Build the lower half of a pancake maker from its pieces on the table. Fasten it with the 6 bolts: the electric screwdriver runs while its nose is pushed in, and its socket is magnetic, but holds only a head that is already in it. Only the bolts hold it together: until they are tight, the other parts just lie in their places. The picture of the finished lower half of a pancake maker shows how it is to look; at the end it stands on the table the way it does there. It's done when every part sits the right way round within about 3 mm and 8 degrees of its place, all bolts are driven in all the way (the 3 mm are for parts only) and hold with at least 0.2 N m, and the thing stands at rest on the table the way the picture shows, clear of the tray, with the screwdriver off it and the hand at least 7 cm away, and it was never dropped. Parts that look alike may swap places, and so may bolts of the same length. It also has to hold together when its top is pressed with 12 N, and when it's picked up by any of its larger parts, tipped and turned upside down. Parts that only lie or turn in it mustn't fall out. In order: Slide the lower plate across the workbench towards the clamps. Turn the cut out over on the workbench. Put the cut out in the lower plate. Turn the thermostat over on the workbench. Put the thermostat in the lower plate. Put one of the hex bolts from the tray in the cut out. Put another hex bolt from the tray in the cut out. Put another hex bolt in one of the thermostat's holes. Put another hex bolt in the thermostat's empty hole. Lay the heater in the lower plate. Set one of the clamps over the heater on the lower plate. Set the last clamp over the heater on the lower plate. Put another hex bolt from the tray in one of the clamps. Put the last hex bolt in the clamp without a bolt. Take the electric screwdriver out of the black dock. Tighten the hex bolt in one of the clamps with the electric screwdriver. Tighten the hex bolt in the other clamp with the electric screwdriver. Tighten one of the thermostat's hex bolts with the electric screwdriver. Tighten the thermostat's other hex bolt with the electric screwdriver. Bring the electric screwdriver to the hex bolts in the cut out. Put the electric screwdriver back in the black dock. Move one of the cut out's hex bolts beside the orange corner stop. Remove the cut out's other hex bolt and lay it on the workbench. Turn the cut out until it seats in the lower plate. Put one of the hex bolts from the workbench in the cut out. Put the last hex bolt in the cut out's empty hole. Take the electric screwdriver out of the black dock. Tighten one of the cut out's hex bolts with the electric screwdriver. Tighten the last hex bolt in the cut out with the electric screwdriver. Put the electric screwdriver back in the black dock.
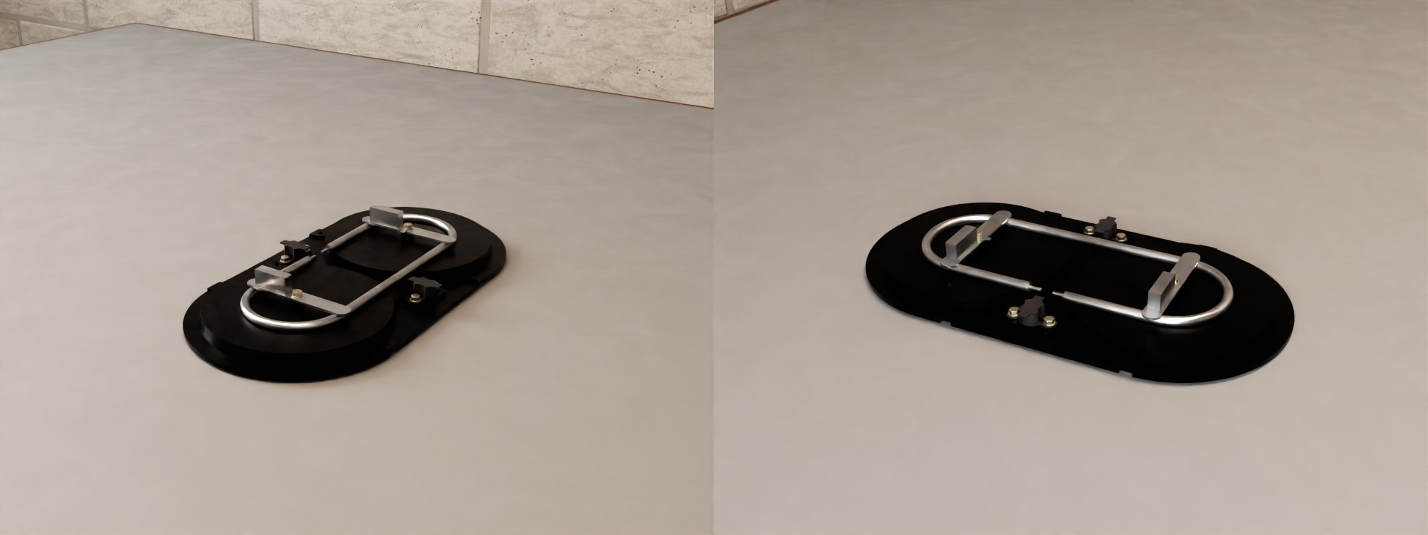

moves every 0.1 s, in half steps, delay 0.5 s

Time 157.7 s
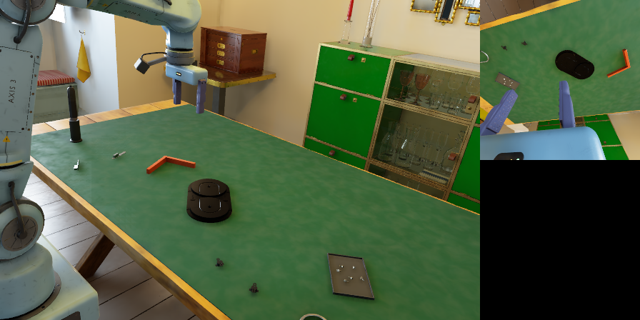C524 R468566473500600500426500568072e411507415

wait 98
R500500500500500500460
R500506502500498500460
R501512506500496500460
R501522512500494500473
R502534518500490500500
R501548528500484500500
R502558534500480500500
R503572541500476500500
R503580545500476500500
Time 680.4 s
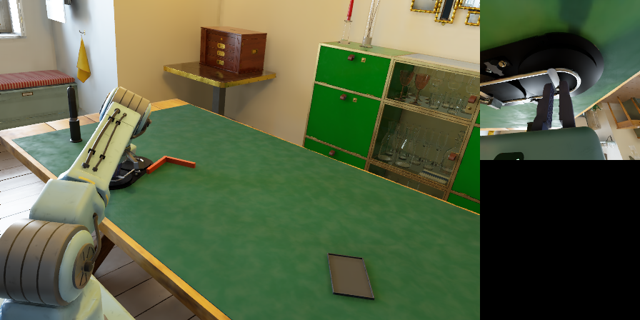C524 R406653536477597509470501405010e439570461

R500472500
R500474500
R500482500
R498492500
hold
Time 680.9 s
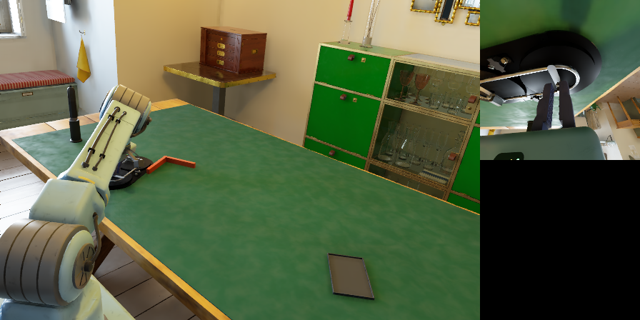C524 R406650536477597509470501405010e440568460

R500500500
hold
hold
hold
hold
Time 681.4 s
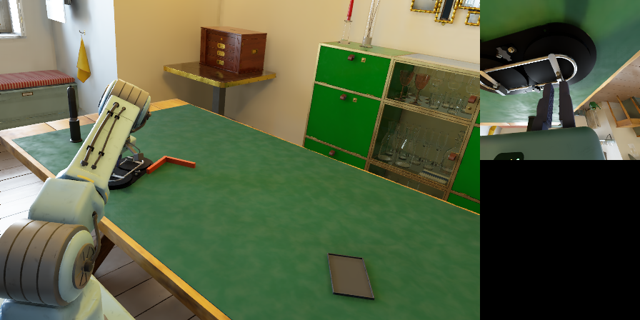C524 R406645536477597509470501405010e439565459

hold
hold
hold
hold
hold
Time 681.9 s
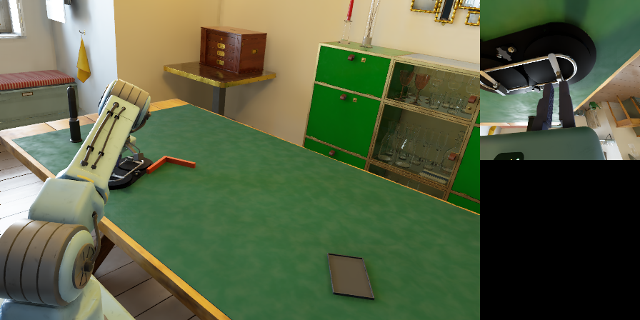C524 R406645536477597509470501405010e440565459

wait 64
R498500498
R493500493
R486500484
R479500475
R468498466
R457500455
R452500448500500500535
R448500444
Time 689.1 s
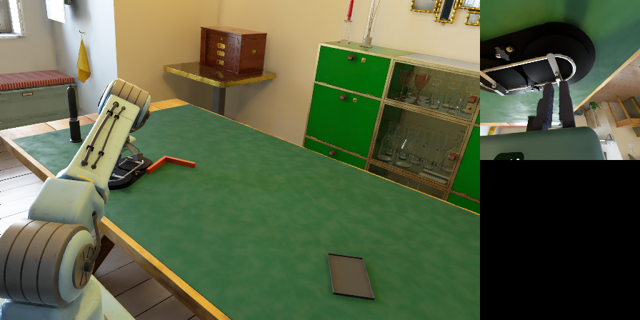C524 R405645535477597508470501405010e439565459

R452500448
R461500457
R471500469
R480500480
R491500491
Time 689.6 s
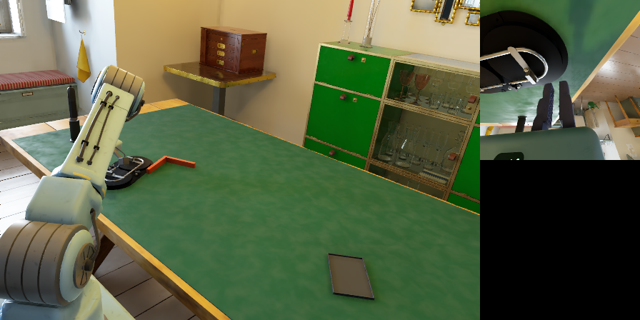C524 R395645525477597509470501405012e437556456

R496500496
hold
hold
hold
hold
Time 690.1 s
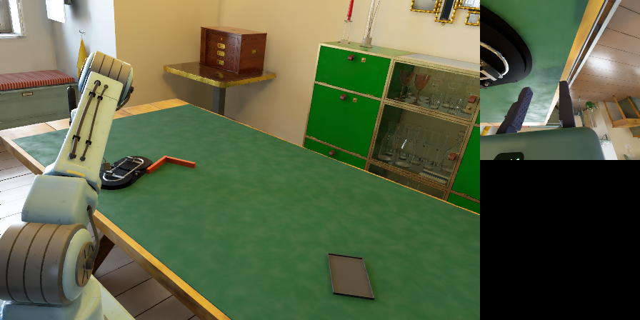C524 R385645514477597509470501405045e432549452

B500503500
B500509500
B500517500
B500525500
B500532500
B500539500
B500546500
